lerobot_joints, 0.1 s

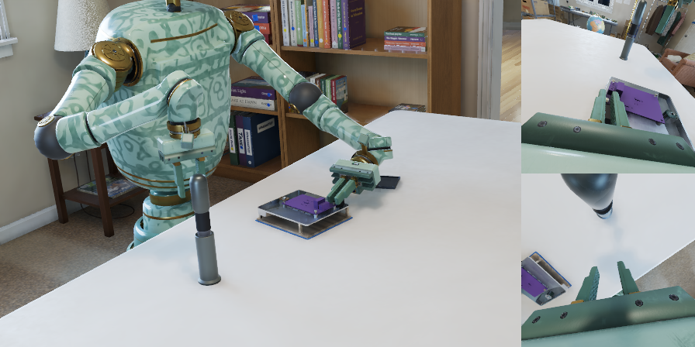R joints 60 64 -38 110 131 -139 119, 459 -373 924, -1 0 -100, -50 -87 0, 33. L joints 64 -1 -41 30 132 -79 106, 617 -66 820, 0 -96 -28, -100 -1 1, 10. Torso joints 256. Base. Camera 1507 -1424 1476, -59 73 -34, 79 61 -8
{"right_j1.pos": 59.6, "right_j2.pos": 63.7, "right_j3.pos": -38.0, "right_j4.pos": 109.8, "right_j5.pos": 130.6, "right_j6.pos": -138.5, "right_j7.pos": 119.1, "right_grip.pos": 30, "left_j1.pos": 64.4, "left_j2.pos": -1.1, "left_j3.pos": -40.9, "left_j4.pos": 29.9, "left_j5.pos": 131.8, "left_j6.pos": -79.1, "left_j7.pos": 105.8, "left_grip.pos": 9, "t1.pos": 255.9, "forward.pos": 0.0, "left.pos": 0.0, "turn_left.pos": 0.0}

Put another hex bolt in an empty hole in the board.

{"right_j1.pos": 59.6, "right_j2.pos": 63.7, "right_j3.pos": -38.0, "right_j4.pos": 109.9, "right_j5.pos": 130.6, "right_j6.pos": -138.5, "right_j7.pos": 119.1, "right_grip.pos": 30, "left_j1.pos": 63.9, "left_j2.pos": -0.1, "left_j3.pos": -41.4, "left_j4.pos": 33.0, "left_j5.pos": 131.2, "left_j6.pos": -78.3, "left_j7.pos": 107.7, "left_grip.pos": 19, "t1.pos": 255.9, "forward.pos": 0.0, "left.pos": -0.1, "turn_left.pos": 0.0}
